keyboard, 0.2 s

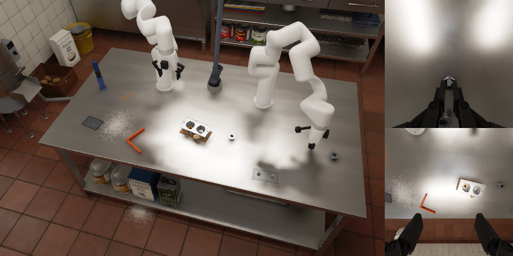R -163 1031 1257, 0 100 0, 96 0 -28, 89. L 590 1345 1025, 0 100 0, 36 0 93, 13. Camera 2156, -3 76 65, 100 4 0

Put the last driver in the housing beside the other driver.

L> f1 x12
